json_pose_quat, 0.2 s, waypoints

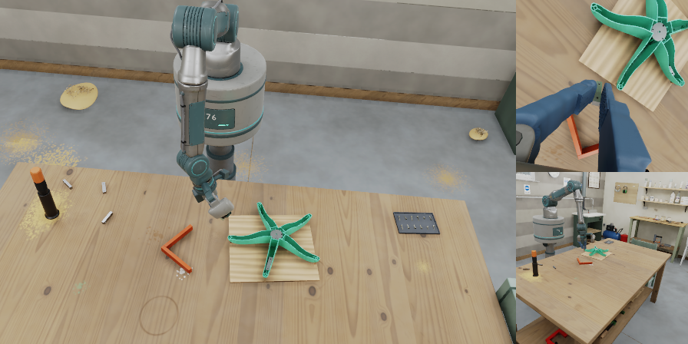R 504 62 108, -6 31 -95, 90 43 8, 10. Base. Camera 1497 188 1283, -71 -1 -70, -7 100 6
{"arm": {"position": [0.504, 0.062, 0.108], "rotation": [0.109, -0.523, -0.837, -0.116], "gripper": 0.010}, "base": [0.000, 0.000, 0.000]}

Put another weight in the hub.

{"arm": {"position": [0.531, 0.122, 0.114], "rotation": [0.189, -0.578, -0.768, -0.200], "gripper": 0.005}}
